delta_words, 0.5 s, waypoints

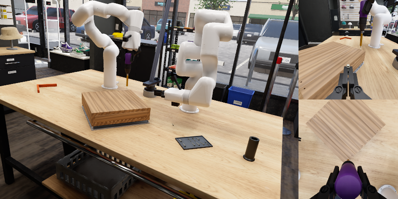R -104 223 1319, -12 93 -34, -94 0 34, 36. L 86 372 1140, -89 8 44, 44 0 90, 2. Camera 522, 3 34 94, 100 -9 0

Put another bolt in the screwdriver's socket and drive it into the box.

R down 6 tipaway 0 close 35 L right 0 close 2
